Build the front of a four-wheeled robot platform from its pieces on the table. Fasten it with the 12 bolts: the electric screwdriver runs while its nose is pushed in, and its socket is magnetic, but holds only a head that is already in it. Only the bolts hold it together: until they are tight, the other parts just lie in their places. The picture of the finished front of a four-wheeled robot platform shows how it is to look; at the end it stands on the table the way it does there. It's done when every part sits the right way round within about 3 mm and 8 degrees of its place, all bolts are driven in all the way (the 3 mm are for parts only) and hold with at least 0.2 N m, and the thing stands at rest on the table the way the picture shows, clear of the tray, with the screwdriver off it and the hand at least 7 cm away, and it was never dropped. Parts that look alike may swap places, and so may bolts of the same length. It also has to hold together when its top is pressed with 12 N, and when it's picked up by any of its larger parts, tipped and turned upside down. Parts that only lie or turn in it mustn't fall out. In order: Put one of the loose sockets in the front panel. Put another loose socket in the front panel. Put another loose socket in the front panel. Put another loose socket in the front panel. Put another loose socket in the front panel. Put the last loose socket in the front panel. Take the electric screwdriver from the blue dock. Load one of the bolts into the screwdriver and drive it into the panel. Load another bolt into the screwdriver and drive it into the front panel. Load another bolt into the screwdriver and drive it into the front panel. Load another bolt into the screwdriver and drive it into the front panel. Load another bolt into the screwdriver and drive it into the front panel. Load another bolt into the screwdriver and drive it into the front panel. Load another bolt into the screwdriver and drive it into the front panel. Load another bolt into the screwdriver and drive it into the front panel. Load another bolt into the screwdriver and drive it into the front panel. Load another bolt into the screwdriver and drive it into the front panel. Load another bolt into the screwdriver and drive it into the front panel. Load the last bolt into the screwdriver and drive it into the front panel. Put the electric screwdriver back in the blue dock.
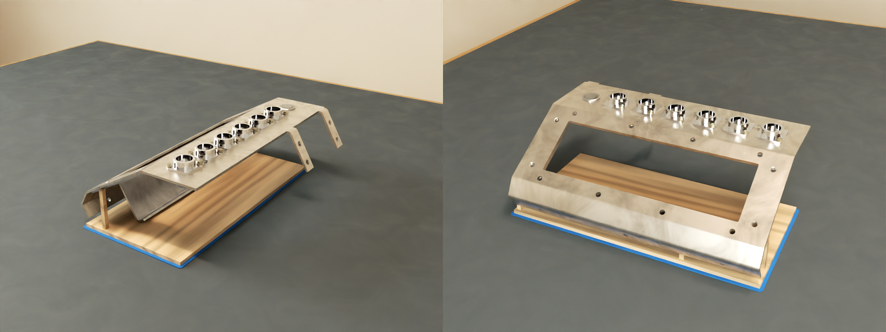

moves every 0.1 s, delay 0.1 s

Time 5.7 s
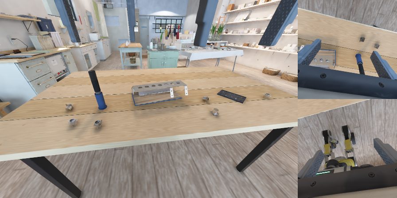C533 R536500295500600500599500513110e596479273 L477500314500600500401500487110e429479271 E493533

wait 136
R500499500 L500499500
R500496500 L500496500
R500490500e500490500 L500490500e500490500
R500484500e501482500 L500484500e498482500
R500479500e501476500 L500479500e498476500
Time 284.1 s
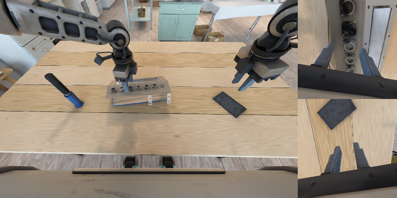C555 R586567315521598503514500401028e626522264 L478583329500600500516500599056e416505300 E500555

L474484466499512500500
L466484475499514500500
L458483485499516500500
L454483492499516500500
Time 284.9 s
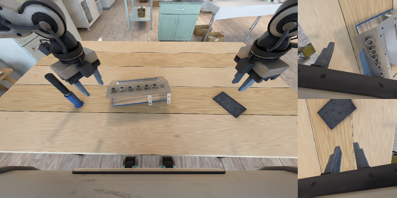C555 R586567315521598503514500401028e626522264 L447569313501600500554500584056e387504275 E500555

L453483502499517501500
L453483507500516500500
L454485512500515500500
L455488518500514501500
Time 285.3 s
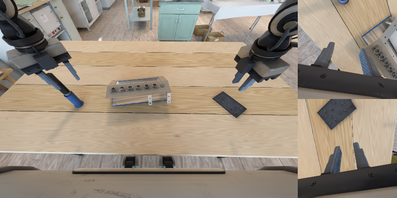C555 R586567315521598503514500401028e626522264 L427561314501600500573499568056e378508261 E500555

L457490521500513501500e498499496
L462493521500510501500
L469494518500508501500
L478496514500505501500
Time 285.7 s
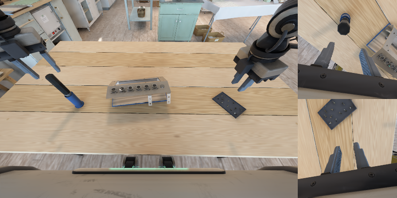C555 R586568315521598503514500401028e626522264 L409558322501600500584499554056e377510257 E500555

L486497509500503500500
L493499504
hold
hold
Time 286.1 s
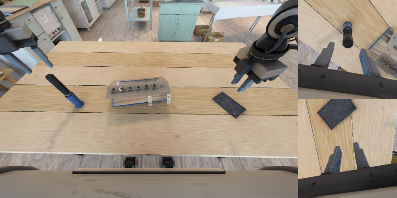C555 R586568315521598503514500401028e626522264 L402556326501600500587499549056e377510259 E500555

hold
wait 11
L500503501500498500486
L501508500500494500500
L502513499500489501500
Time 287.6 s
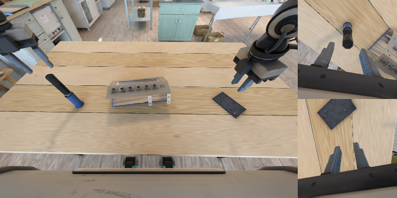C555 R586568315521598503514500401028e626522264 L403558326501600500585500552056e377510259 E500555

L502518499500486501500
L502524499500488500500
L501529499
L500532500
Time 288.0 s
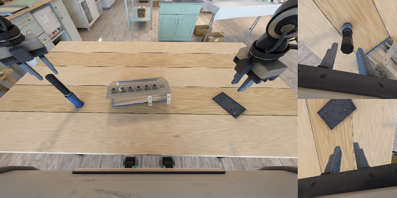C555 R586568315521598503514500401028e626522264 L403566326500600500576500565042e377512259 E500555

L500533501
L500530501
L499523500
L499517500
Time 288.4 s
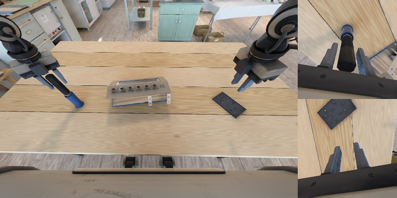C555 R586568315521598503514500401028e626522264 L403580326500600500576500565042e377516259 E500555

L499513500
L500509500e501498501
L500504500
hold
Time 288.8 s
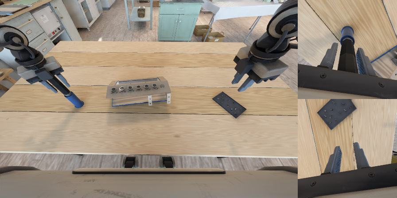C555 R586567315521598503514500401028e626522264 L403583326500600500576500565042e377515260 E500555

hold
L500500500500499500460
L500500500500499500460
L500500500500500500463
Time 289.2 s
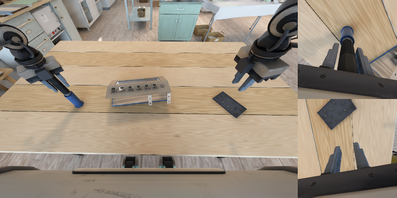C555 R586567315521598503514500401028e626522264 L403583326500600500576500565028e377515260 E500555

hold
L500497500
L501491500
L501482501
L501476501
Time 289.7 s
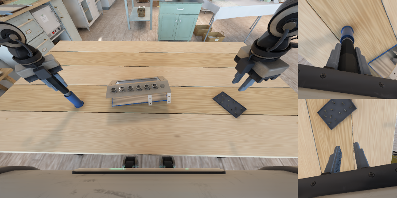C555 R586567315521598503514500401028e626522264 L403581326500600500576500565028e377515260 E500555

L500471501
L500464499
L500460499
L501463499
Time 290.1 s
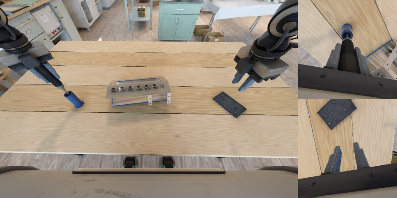C555 R586567315521598503514500401028e626522264 L403568326500600500576500565028e377513259 E500555

L500469500
L500477500
L500485500
hold
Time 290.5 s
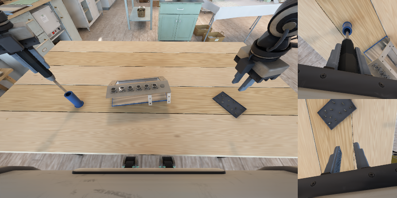C555 R586567315521598503514500401028e626522264 L403556326500600500576500565028e377510259 E500555

hold
hold
hold
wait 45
R502503501500499501540 L504498499
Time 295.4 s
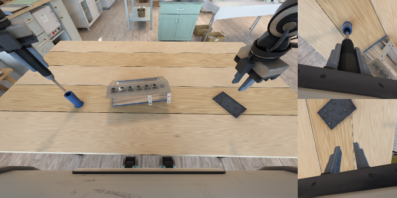C555 R586567315521598503514500401028e626522264 L403555326500600500576500565028e377509259 E500555

R506508502499498501540 L512498498
R512514504498497502540 L524497497e503492505
R517521506498495504536 L535496496
R521526508497492507500 L543494495500501500500
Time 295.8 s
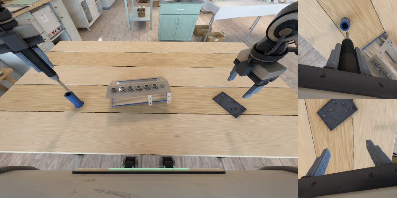C555 R589572317519598502517499401094e627523263 L410555325500600500576500565028e378509260 E500555

R524531511496489509500 L548493494
R526534512496488510500 L550494494e514485519
R528537511496487510500 L551496494
R527536510497486511500 L550496494500501500500
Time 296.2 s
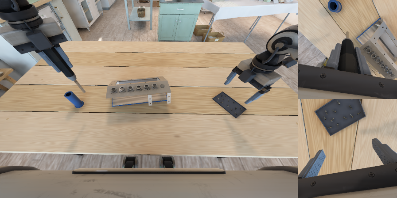C555 R600585321505600498533496406104e629526258 L431553322500600500576500564028e383503267 E500555

R526534510498487510500 L550496493
R524530509498489508500 L550497493e524484523
R521525508499491506500e497504508 L551498493
R516519506500494505500 L552498493500501499500
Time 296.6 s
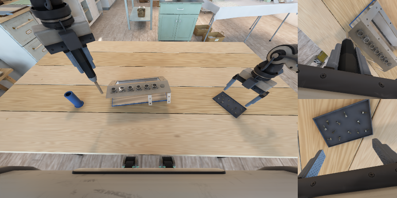C555 R610599325492599493550498413104e628529259 L452552320499600500577501564028e392496277 E500555

R511513504500497503500 L553497493
R507509502500498501500 L552498494500501500500
L552499494
L551500494
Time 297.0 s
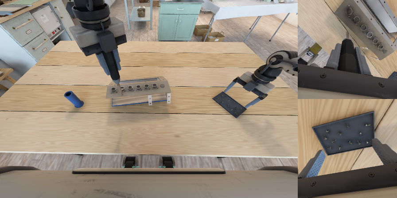C555 R615605327489599493554500416104e627530262 L478551316499600500578501563028e411490291 E500555

L551501494500501499500e543491517
L551502494
L550504494
L548508494
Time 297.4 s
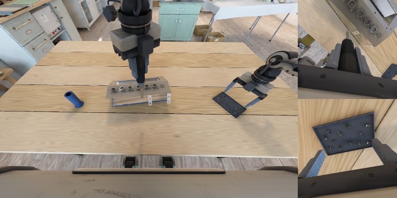C555 R615605327489599493554500416104e627530262 L497553314500600500578501562028e426487296 E500555

R500500500 L547512495501501500500
L547516495
L547519494
L543520494
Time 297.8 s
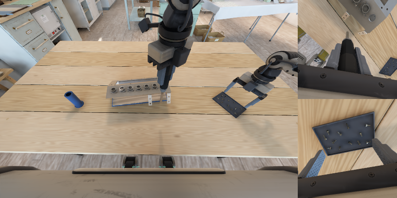C555 R615605327489599493554500416104e627530262 L520560312499600500579501561028e451491301 E500555

L536520496500501499500
L525520497
L513519499
L504514499
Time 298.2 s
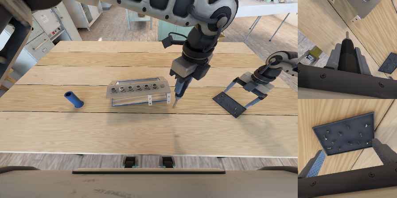C555 R615605327489599493554500416104e627530262 L531568310500600500580500561028e461495302 E500555

hold
hold
hold
hold
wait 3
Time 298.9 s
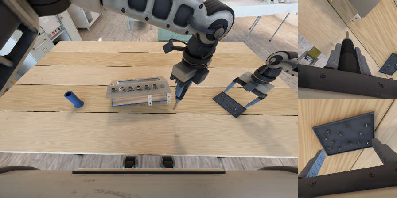C555 R615605327489599493554500416104e627530262 L532570310500600500579500561028e462497302 E500555

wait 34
R500500500500500500460
R501500503501496500460
R502499507503490499460
R503499510505483497460
R503499511506477495460
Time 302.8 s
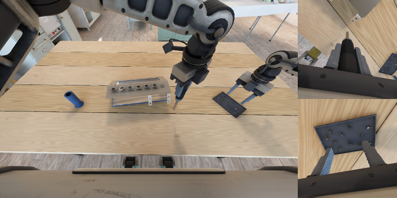C555 R615605328490599494559501419056e627530262 L532570310500600500579500561028e462497302 E500555

R503499511507473494483
R504500511507472494500
R504504510505476495500
R503508510503483496500
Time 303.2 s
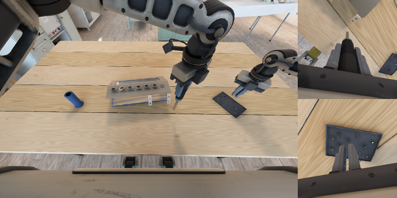C555 R617604333499600501585502447007e626531263 L532570310500600500579500561028e462497302 E500555

R502513507502491497500
R500517504
R500513501
R500505500500500500500
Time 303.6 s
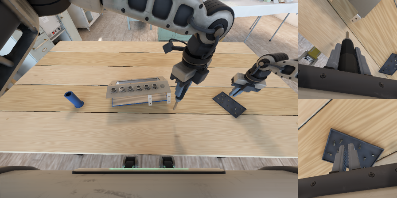C555 R617610336502600505593500462007e625533265 L532570310500600500579500561028e462497302 E500555

hold
hold
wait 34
R500502499503499499500
R500504498506499498500
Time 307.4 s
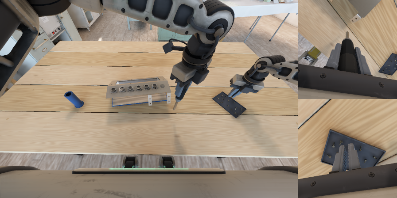C555 R617611336502600505593500462007e625533266 L532570310500600500579500561028e462497302 E500555

R500505497508498497500
R500505498510498496500
R500505498510498496500
R499504498508498497500
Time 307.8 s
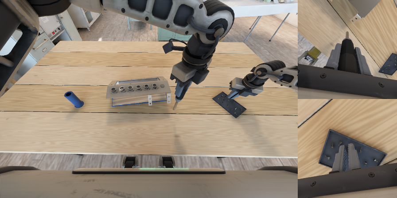C555 R617613335506598516593500464007e627532261 L532570310500600500579500561028e462497302 E500555

R499503499505499498500
R500504499
R500505499
R500505499
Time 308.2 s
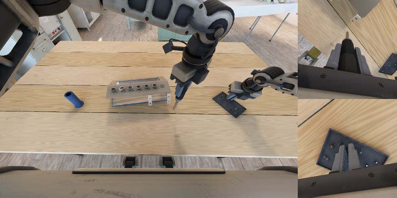C555 R617615335509597524594500466007e628532258 L532570310500600500579500561028e462497302 E500555

R500504500
R500503501
R499502500
hold
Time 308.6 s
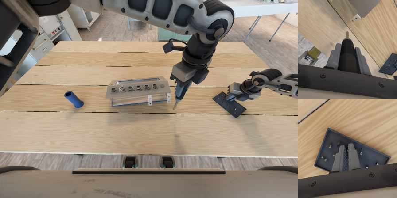C555 R617616335509597524594500466007e628533258 L532570310500600500579500561028e462497302 E500555

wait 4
R500502500
hold
R500502501500500500493
hold
hold
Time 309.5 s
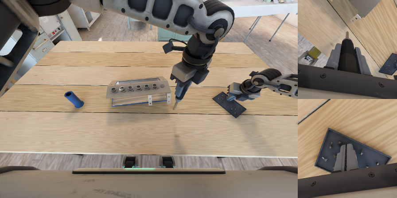C555 R617616335509597524594500466001e628533258 L532570310500600500579500561028e463497303 E500555

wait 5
R500500500
R500495500
R500489500
R500486500 L500499500
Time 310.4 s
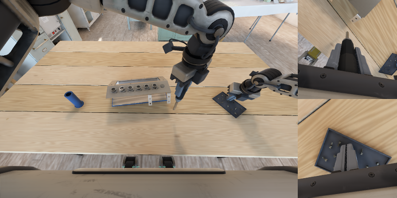C555 R617615335509597524594500466002e628532257 L532570310500600500579500561028e462497302 E500555

R500489499
hold
hold
hold
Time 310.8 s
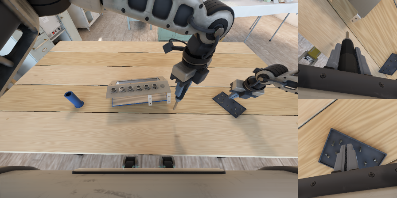C555 R617611335509597524594500466002e629531257 L532570310500600500579500561028e462497302 E500555

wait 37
R500499500
R499494499500500501500
R496486498
R487487494500503505500
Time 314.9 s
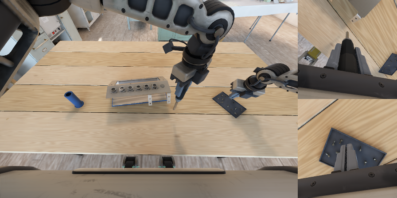C555 R617610334508597524594500466002e629531256 L532570310500600500579500561028e462497302 E500555

R475495489499507511500
R465502483497511517500
R459504480495514521500
R457505479493516523500
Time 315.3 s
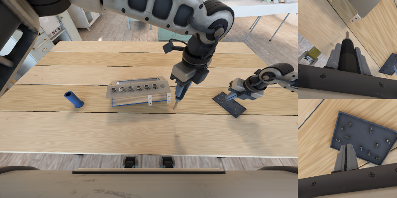C555 R605608329494597522588516454002e630530253 L532570310500600500579500561028e462497302 E500555

R458505479492516524500
R459504480490516524500
R461503480489515524500
R462502481487515523500
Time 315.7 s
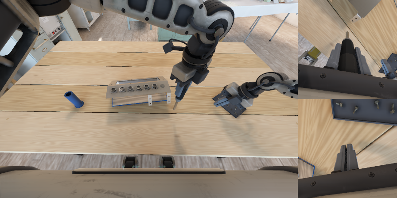C555 R587610320464592514565535432002e630530251 L532570310500600500579500561028e462497302 E500555

R463501481485514523500
R463500481484513522500
R463500481483513522500
R462500481482512521500e498506507
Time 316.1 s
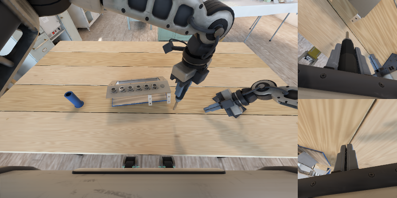C555 R571610312438578505536534413002e630532250 L532570310500600500579500561028e462497302 E500555

R460500481481510521500
R459499481480508519500
R460500480480507517500
R464500483484506515500
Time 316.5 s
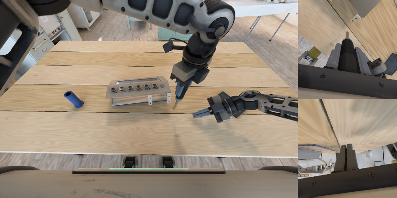C555 R554610304418557496515515402002e629536254 L532570310500600500579500561028e462497302 E500555

R468500486487504511500
R471499489492502507500
R472500492
R476501495
